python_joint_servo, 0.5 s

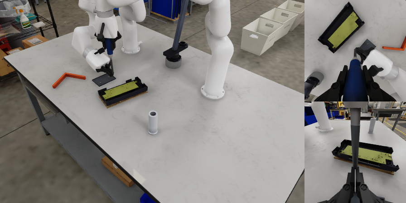R joints 7 19 -9 144 78 75 -162, 387 -135 69, -8 93 -36, 100 9 0, 2. L joints 42 14 13 97 -3 69 90, 385 -109 244, 0 -1 -100, 56 -83 0, 34. Camera 1011 800 818, -54 -52 -66, -70 72 0
right.servo_j([0.125, 0.333, -0.159, 2.506, 1.368, 1.303, -2.833])
right.gripper.move(0.002)
left.servo_j([0.725, 0.249, 0.234, 1.690, -0.055, 1.207, 1.563])
left.gripper.move(0.034)

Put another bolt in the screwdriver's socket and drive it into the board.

right.servo_j([0.124, 0.333, -0.159, 2.506, 1.368, 1.303, -2.833])
right.gripper.move(0.000)
left.servo_j([0.759, 0.245, 0.197, 1.694, -0.048, 1.202, 1.946])
left.gripper.move(0.000)
